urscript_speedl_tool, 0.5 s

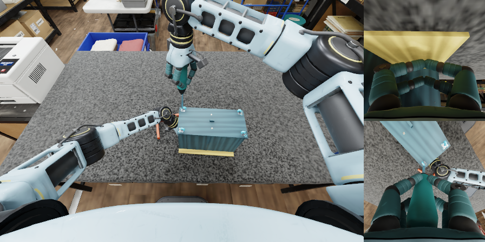R -3 351 382, -1 100 1, -71 0 -70, 6, tips 22 -10 128, 19 12 129, -19 5 127, -19 -8 128. L 60 678 340, 67 74 -5, 7 1 100, 0, tips 19 6 108, 19 -5 108, -19 -6 108, -19 5 108. Base. Head 0 58. Camera 1458, 0 85 53, 100 0 0

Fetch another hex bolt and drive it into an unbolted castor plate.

speedl(in_tool([0.000, 0.003, 0.005, 0.00, 0.00, 0.00]), a=5) # right
rq_move(255) # right
set_thumb([0.000, 0.000, 0.000]) # right
set_index([0.000, 0.000, 0.000]) # right
set_middle([0.000, 0.000, 0.000]) # right
set_ring([0.000, 0.000, 0.000]) # right
speedl(in_tool([0.000, 0.000, 0.000, 0.00, 0.00, 0.00]), a=5) # left
rq_move(255) # left
set_thumb([0.000, 0.000, 0.000]) # left
set_index([0.000, 0.000, 0.000]) # left
set_middle([0.000, 0.000, 0.000]) # left
set_ring([0.000, 0.000, 0.000]) # left
set_base([0.000, 0.000, 0.000])
set_head([0.00, 0.00])
